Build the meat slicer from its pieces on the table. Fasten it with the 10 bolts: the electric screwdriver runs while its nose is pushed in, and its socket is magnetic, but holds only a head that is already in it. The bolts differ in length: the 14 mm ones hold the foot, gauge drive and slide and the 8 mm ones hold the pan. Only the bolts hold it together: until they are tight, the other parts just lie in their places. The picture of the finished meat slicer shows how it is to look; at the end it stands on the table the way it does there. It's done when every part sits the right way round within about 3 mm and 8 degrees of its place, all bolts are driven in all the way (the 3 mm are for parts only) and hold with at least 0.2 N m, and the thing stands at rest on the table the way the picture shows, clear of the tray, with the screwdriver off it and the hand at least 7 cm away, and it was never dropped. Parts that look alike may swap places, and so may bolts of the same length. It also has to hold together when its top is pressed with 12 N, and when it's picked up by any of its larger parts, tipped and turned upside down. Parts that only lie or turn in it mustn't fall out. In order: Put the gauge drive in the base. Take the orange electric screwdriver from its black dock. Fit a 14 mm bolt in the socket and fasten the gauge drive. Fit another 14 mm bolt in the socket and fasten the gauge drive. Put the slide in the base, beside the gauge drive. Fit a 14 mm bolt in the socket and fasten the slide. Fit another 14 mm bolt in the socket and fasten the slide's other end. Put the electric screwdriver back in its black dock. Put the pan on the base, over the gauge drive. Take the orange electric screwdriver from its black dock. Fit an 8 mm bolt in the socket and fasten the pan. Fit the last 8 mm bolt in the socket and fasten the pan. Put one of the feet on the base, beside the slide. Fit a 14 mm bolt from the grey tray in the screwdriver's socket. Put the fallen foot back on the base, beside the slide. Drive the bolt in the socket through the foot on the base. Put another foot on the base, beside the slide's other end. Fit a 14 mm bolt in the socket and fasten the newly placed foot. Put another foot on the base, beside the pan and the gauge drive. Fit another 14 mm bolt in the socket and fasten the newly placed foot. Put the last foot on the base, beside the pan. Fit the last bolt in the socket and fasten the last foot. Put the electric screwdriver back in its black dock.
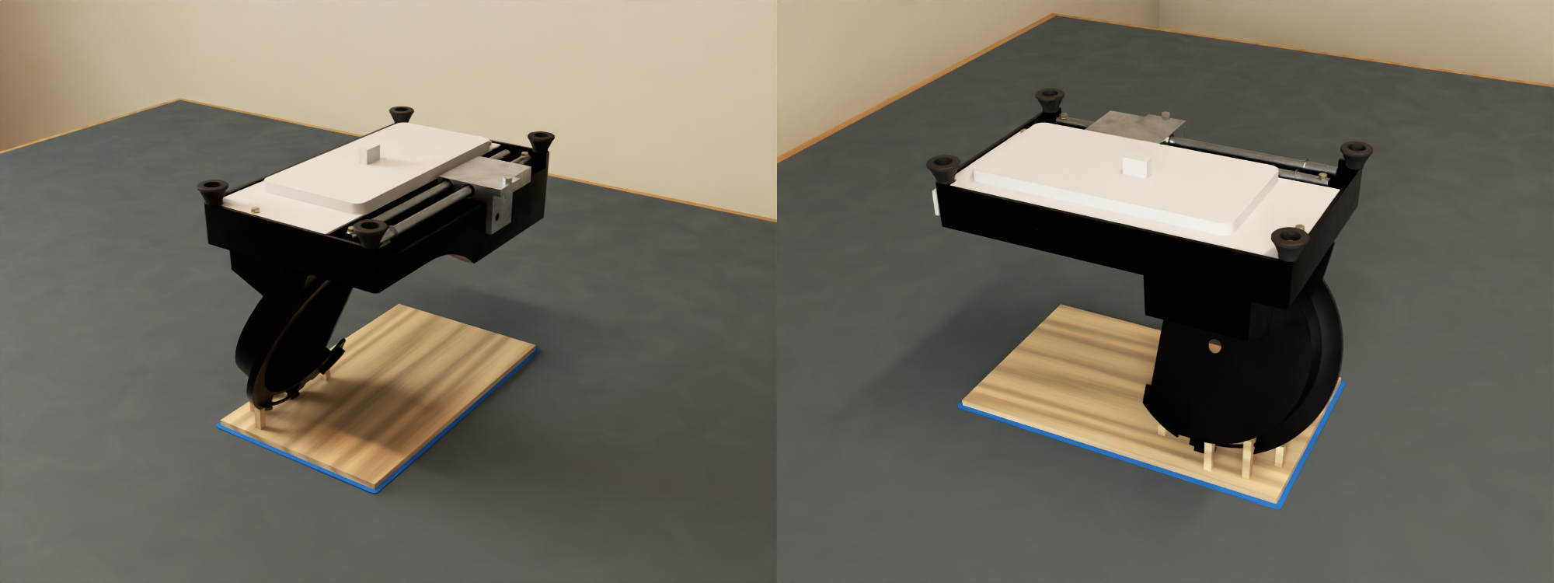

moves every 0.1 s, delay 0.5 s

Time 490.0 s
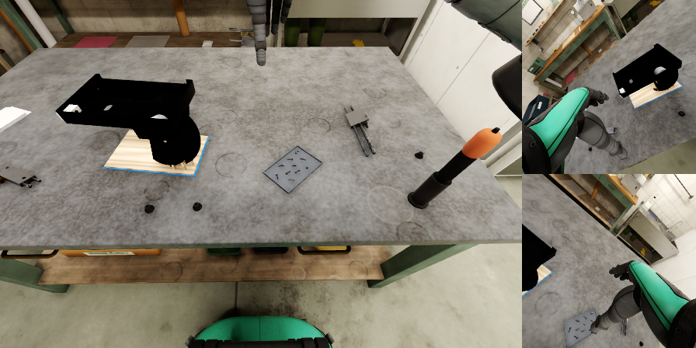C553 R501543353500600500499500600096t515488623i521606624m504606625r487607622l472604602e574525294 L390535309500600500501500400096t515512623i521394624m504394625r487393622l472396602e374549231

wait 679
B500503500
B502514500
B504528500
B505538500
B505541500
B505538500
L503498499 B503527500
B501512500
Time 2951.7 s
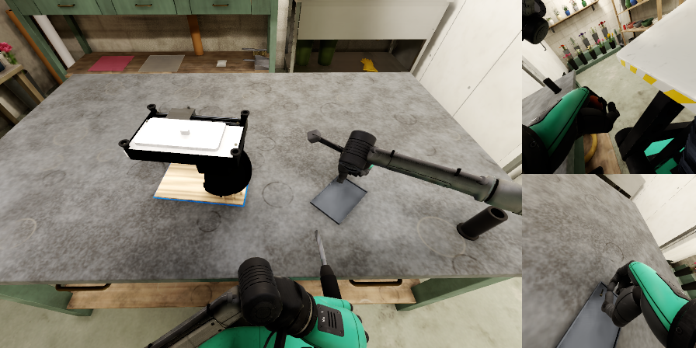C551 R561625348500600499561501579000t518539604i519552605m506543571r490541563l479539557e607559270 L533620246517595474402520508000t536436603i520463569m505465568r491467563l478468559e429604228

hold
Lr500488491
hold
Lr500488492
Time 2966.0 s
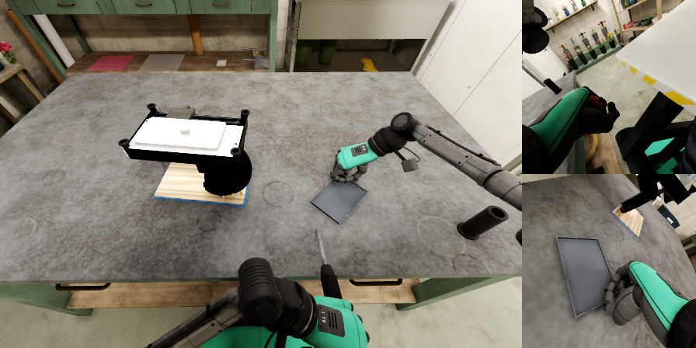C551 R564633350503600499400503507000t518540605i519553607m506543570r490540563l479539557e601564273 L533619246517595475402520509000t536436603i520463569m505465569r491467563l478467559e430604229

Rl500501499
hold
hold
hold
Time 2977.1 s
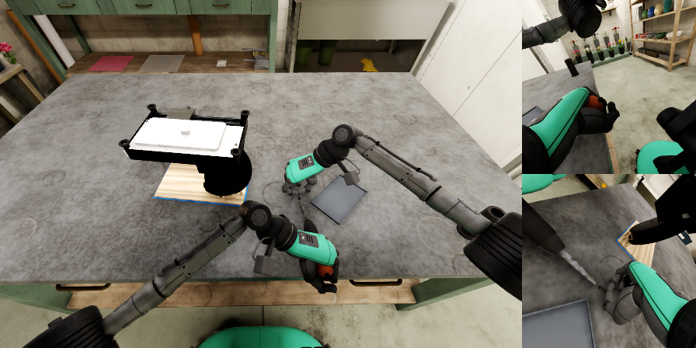C551 R528634340503600500400503494000t518541606i520552607m507545564r490542558l479541552e590576273 L534627276523588458403524497000t536436603i520463569m505465569r491468563l478467559e433601248

Re496507497 Ll500493490
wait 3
Lr500488492l500493491
hold
hold
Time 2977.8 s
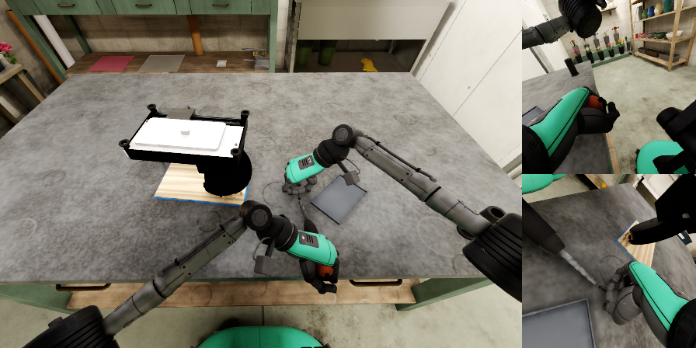C551 R528634340503600500400503494000t518541606i520552607m507545564r490542558l479541552e589577272 L534627276523588458403524497000t536436603i520463569m505465569r491468563l478467559e433601248

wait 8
Li501491486
Lr500488491
hold
hold
hold
hold
hold
hold
hold
Lr500488493
hold
hold
hold
hold
hold
Ll501492492
hold
hold
Ll500493491
L500500501
L500501501
L500501502
L500502502
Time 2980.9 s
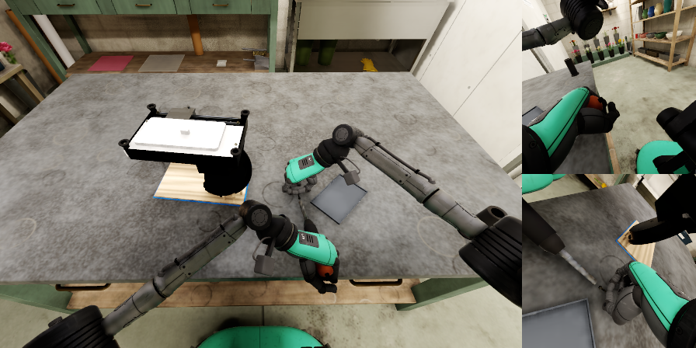C551 R528634340503600500400503494000t518541606i520552607m507545564r490542558l479541552e589577272 L534627276523588458403524497000t536436603i520463569m505465569r491468562l479467559e433601248

L500501503
L499501503r499487493
L499500503
L499500502
Ll500493491
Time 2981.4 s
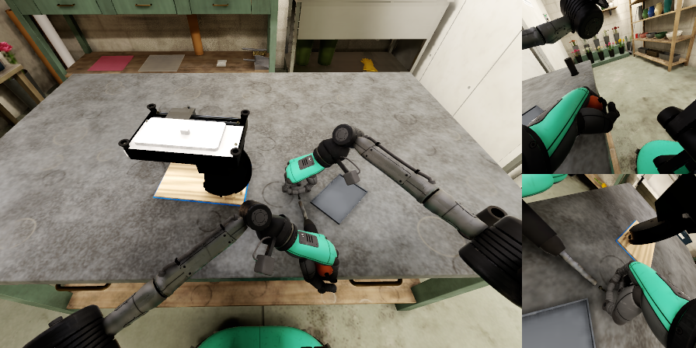C551 R528634340503600500400503494000t518541606i520552607m507545564r490542558l479541552e589577272 L534628277523588458403524497000t536436603i520463569m505465569r491468562l478467559e434601249

hold
Lr500488492
hold
hold
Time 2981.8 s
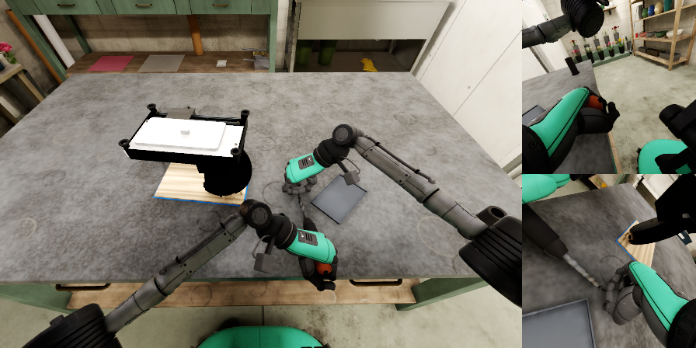C551 R528634340503600500400503494000t518541606i520552607m507545564r490542558l479541552e589577272 L534629278523588459403524497000t536436603i520463569m505465569r490468563l478467559e434601249

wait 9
Lr501488491
hold
L501499500l499493492
L501499504
L500499510
L500499507l500493491
L501499498
L500500498
L500499504
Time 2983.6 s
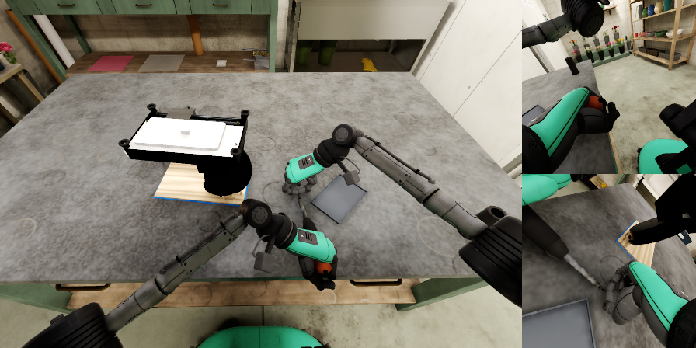C551 R528634340503600500400503494000t518541606i520552607m507545564r490542558l479541552e589577272 L534629278523588459403524498000t536436603i520463569m505465569r491468562l478468559e434601249

L499499503r500488493l500493491
R500500499 L499499497
L499500498
R500501500 L500499504r499488493
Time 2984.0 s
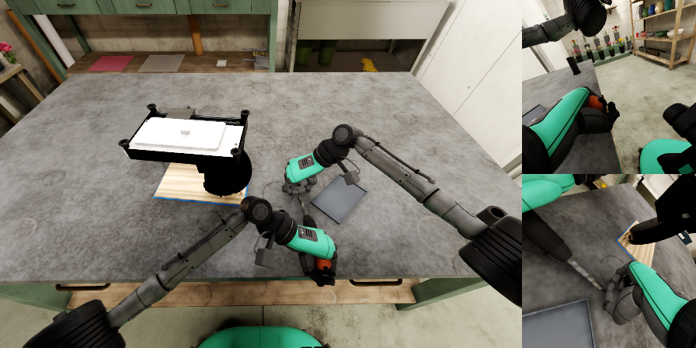C551 R528634340503600500400503494000t518541606i520552607m507545564r490542558l479541552e589577272 L534629280523588459403524497000t536436603i520463569m505465569r491468562l478468559e435600250

L500499506
R500500500 Ll501493491
L499500503
hold
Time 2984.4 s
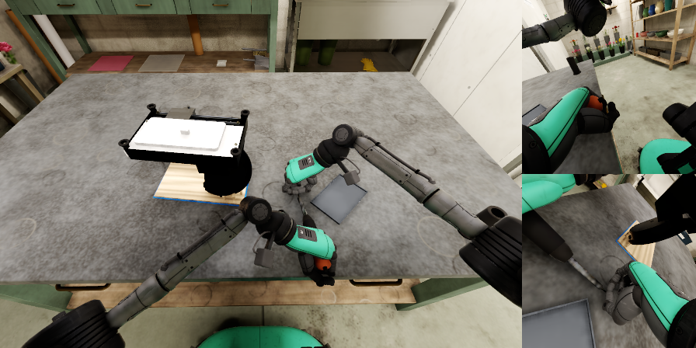C551 R528634340503600500400503494000t518541606i520552607m507545564r490542558l479541552e589577272 L534629280523588459403524497000t536436603i520463569m505465569r491468562l478468559e434600250

hold
Ll500493491
hold
hold
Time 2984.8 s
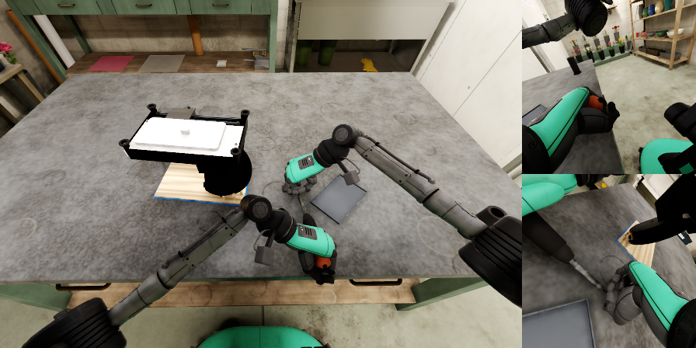C551 R528634340503600500400503494000t516541606i520552607m507545564r490542558l479541552e589577272 L534629281523588459403524498000t536436603i520463569m505465569r491468562l478467559e435600251

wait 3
R500499500 Lr500488492
R500496500
R500493501
R500488501 L499498500
R500488502 L498494496
R499491502 L496490493
R499494501 L494488492
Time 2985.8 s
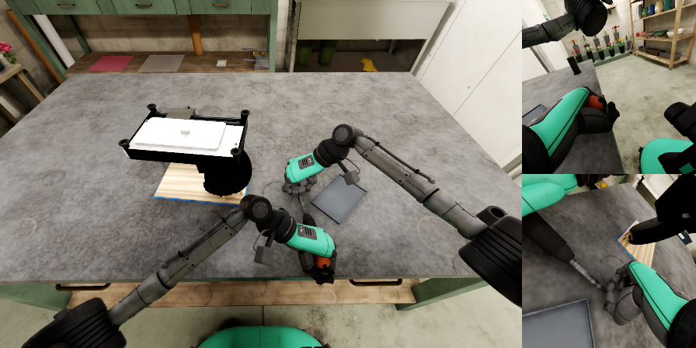C551 R528634340503600500400503494000t516541606i520552607m507545564r490542558l479541552e589577272 L534629281523588459403524498000t536436603i520463569m505465569r491467563l478467559e435600251

L493489492l500493492
R500498500 L493492494
L496495497
L499498499r501488491
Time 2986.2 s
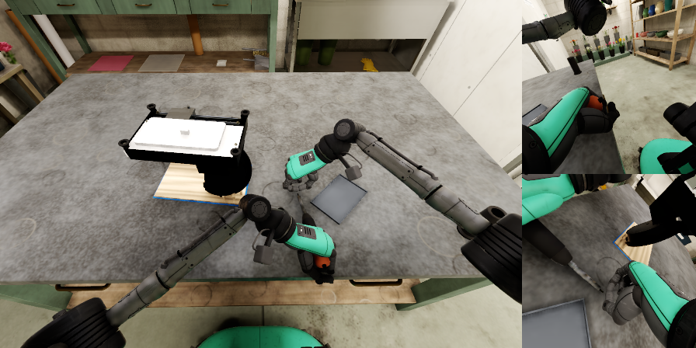C551 R528630340503600500400503494000t517541606i520552607m507545564r490542558l479541552e590576272 L533628280523588458403524497000t536436603i520463569m505465568r491467563l478467559e434600250

hold
hold
Li502491486
hold
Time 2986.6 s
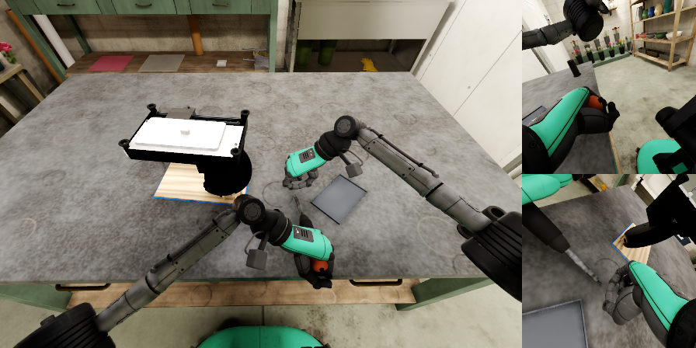C551 R528628341503600500400503494000t517541606i520552607m507545564r490542558l479541552e590576273 L531624277523588458403524497000t536436603i520463569m505465569r491467563l478467559e431600249

hold
hold
Li501491486l500493491
Lr500488493
hold
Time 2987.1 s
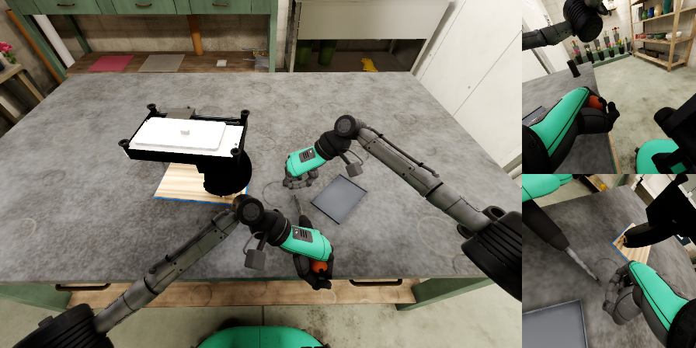C551 R528628341503600500400503494000t517541606i520552607m507545564r490542558l479541552e590576273 L530624277523588458403524497000t536436603i520463569m505465569r491468562l478467559e431600249

hold
hold
Lr499488493
hold
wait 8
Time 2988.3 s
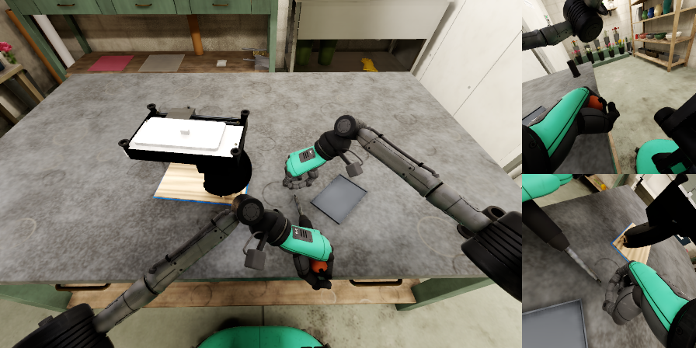C551 R528628341503600500400503494000t517541606i520552607m507545564r490542558l479541552e590576273 L530624277523588458403524497000t536436603i520463569m505465569r490467563l478467559e431600249

Lr500488491
hold
hold
hold
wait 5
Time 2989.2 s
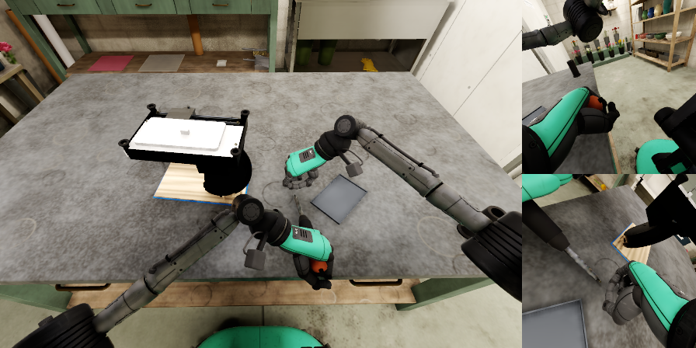C551 R528628341503600500400503494000t517541606i520552607m507545564r490542558l479541552e590576273 L530624277523588458403524497000t536436603i520463569m505465569r491468563l478467559e431600249

hold
hold
Lr500488493
hold
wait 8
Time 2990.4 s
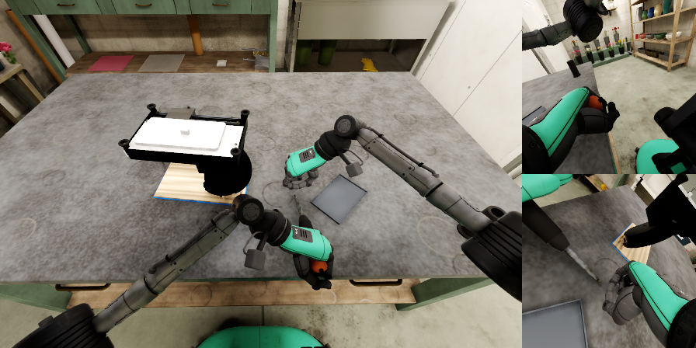C551 R528628341503600500400503494000t517541606i520552607m507545564r490542558l479541552e590576273 L530624277523588458403524497000t536436603i520463569m505465569r491468563l478467559e431600249

hold
hold
hold
Li501491486
Lr501487493
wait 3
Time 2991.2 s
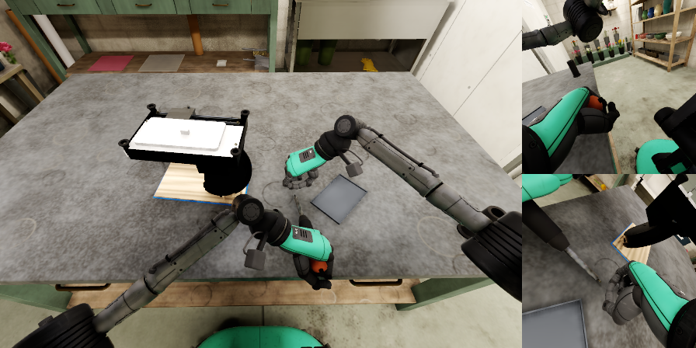C551 R528628341503600500400503494000t517541606i520552607m507545564r490542558l479541552e590576273 L530624277523588458403524497000t536436603i520463569m505465569r491468563l478467559e431600249

hold
hold
Lr500487493
hold
hold
hold
Lr499488493
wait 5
Lr500488492
hold
hold
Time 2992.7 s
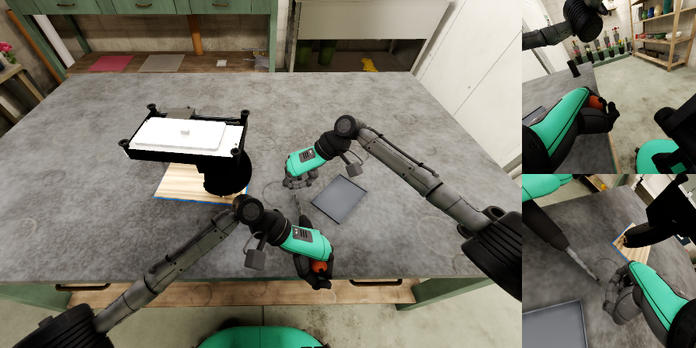C551 R528628341503600500400503494000t517541606i520552607m507545564r490542558l479541552e590576273 L530624277523588458403524497000t536436603i520463569m505465569r491467563l478467559e431600249

hold
R500496500 L497497498
R500490500499501501500 L490494495
R500479500498502501500 L483489494501499499500r500488491
R500468500496502502500 L477483493499498498500
R500460501494503503500 L479475496496496497500
R500457502492504505500 L486468503494493495500
R499455502492504505500 L494461510492490492500
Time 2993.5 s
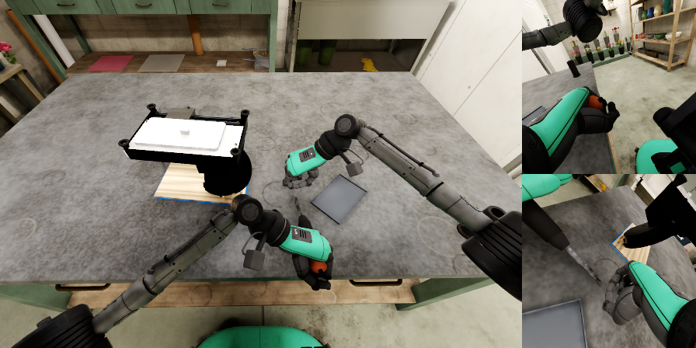C551 R528627341503600500400503494000t517541606i520552607m507545564r490542558l479541552e590576273 L529623276523588458403524497000t536436603i520463569m505465569r491467563l478467559e430600248

R497455501491504505500 L499456514490489491500
R490458500491505505500 L501455516489488491500
R481464500491505505500e492489512 L501455516489488490500
R472470500491504505500 L501455516489488490500
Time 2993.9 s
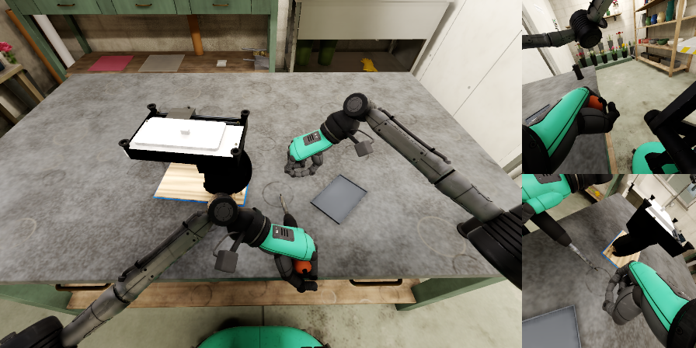C551 R528613341499600493400499498000t517541606i520552607m507545564r490542558l479541552e591573275 L521615275529585456404528491000t536436603i520463569m505465569r491468563l478467559e423599245

R465475500492504505500 L502455515489488490500
R461477500492505505500 L502455515490487490500
R461477501492505505500 L501455515490487491500
R462478501492505505500 L502454515490488491500e513502503
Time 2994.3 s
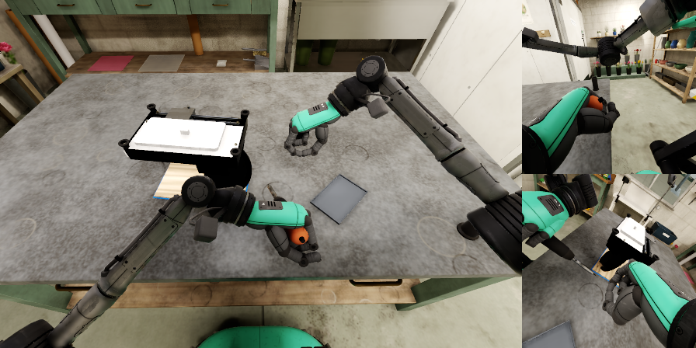C551 R524594341490598481401491506000t517541606i520552607m507545564r490542558l479541552e590568279 L521596281548572450412537470000t536436603i520463569m505465569r491468562l478467559e421599243

R463479500492504505500 L503453515489488490500r500488493
R469482499494503504500 L504453515489487490500
R478487499496503503500 L503454515490487490500
R488493500498502502500 L503454515490487491500e503496515
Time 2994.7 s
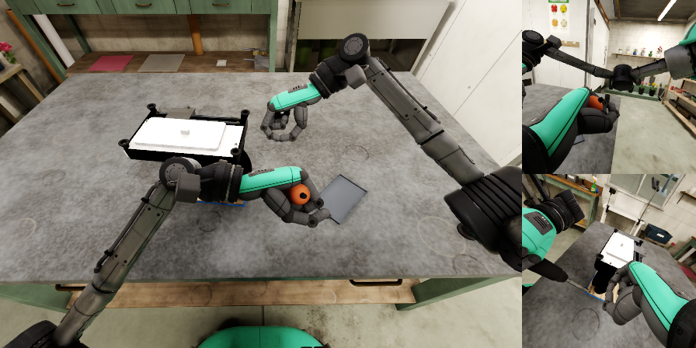C551 R507582341480593468402484515000t517541606i520552607m507545564r490542558l479541552e579564286 L523573288569553450428542445000t536436603i520463569m505465569r491468562l478467559e425600244

R496497500 L504455514489488491500e500494518
L504456514489488490500e500492521
L504455514489487490500e501491522
L503457515490487491500e499487525
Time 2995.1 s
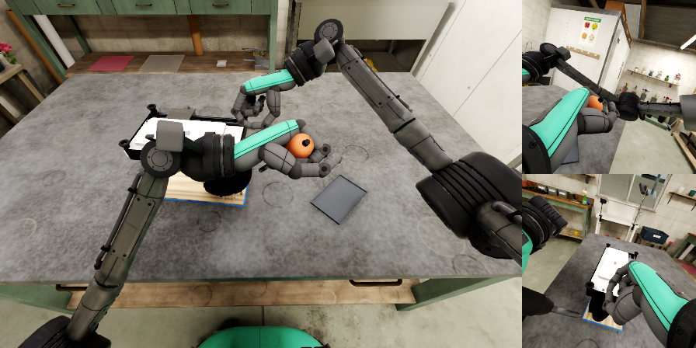C551 R494575341474588461404481521000t517541606i520552607m507545564r490542558l479541552e572563289 L525555294583535456444541428000t536436603i520463569m505465569r491468562l478467559e430601246

L501458515490487491500e499485527
L494465517490489492500e500488522
L484475520492491493500r500487493
L474485523494492495500
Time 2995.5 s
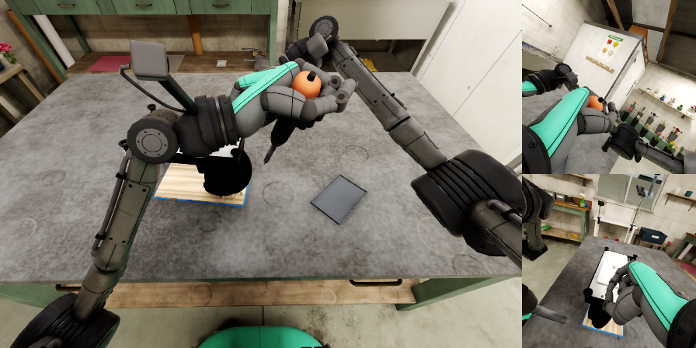C551 R492574341472588460405480522000t517541606i520552607m507545564r490542558l479541552e570562290 L527535302593515468464534413000t536436603i520463569m505465569r491468562l478467559e432599253

L466494525495494496500
L463499526496495497500
L463500526497495497500
L470503522497496498500m500491491
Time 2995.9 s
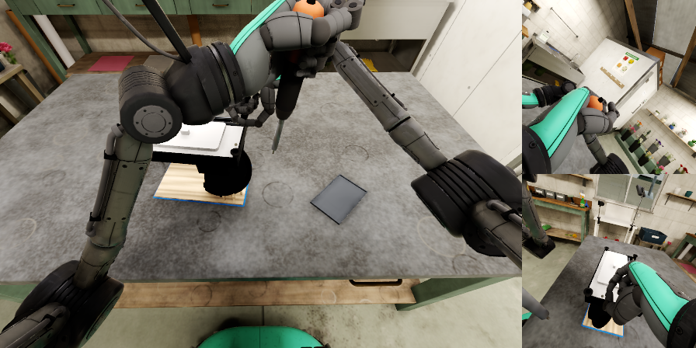C551 R492574341472588461405480522000t517541606i520552607m507545564r490542558l479541552e570563290 L525518309598499483483523404000t536436603i520463569m505465569r491468562l478467559e432593263

L479508516498497499500
L488512509499499499500
L495515504
L499514501
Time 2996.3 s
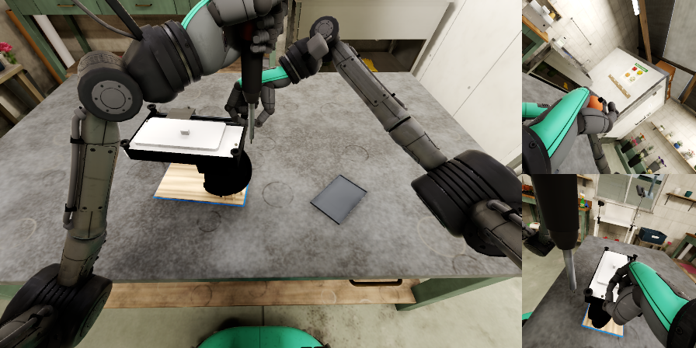C551 R492574341472588461405480522000t517541606i520552607m507545564r490542558l479541552e571563290 L511516321599491492494516402000t536436603i520463569m505465569r491468562l478467559e428593263

L500510500499499501500
L500505499
L501502499500500501500
hold
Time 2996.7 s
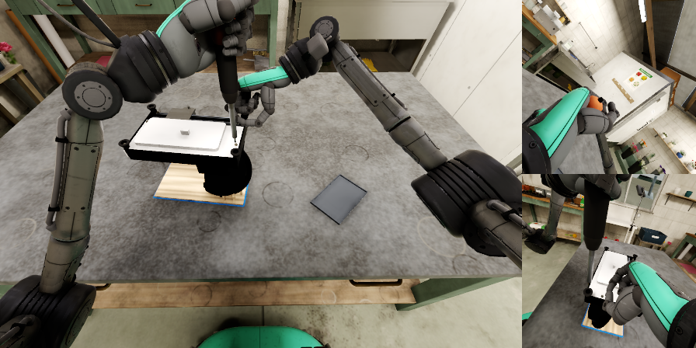C551 R492574341472588461405480522000t517541606i520552607m507545564r490542558l479541552e571563290 L503521328599488495497514401000t536436603i520463569m506465568r491468562l478467559e423594258

L500499500m500491492
hold
hold
hold
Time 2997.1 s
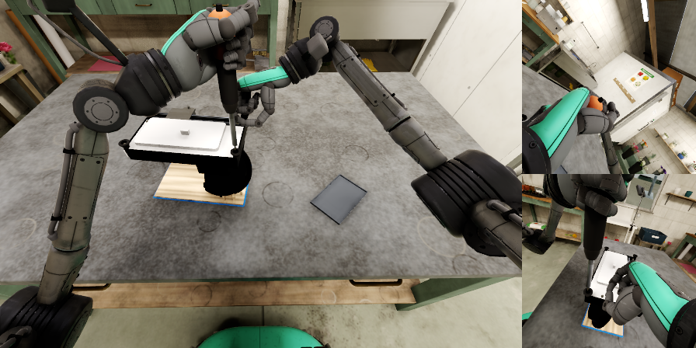C551 R492574341472588461405480522000t517541606i520552607m507545564r490542558l479541552e571563290 L503524328599488496498513401000t536436603i520463569m506465568r491468562l478467559e422595256

hold
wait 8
Lm499491492
Li502491486
hold
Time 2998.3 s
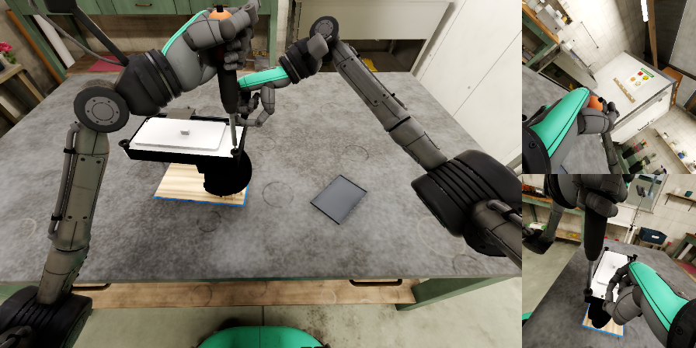C551 R492574341472588461405480522000t517541606i520552607m507545564r490542558l479541552e570563290 L503524328599489496498513401000t536436603i520463569m506465568r491468562l478467559e422595256

Lr500487494l500493490
hold
hold
hold
Ll500493491
Lm500491492r500488492
Li501491486
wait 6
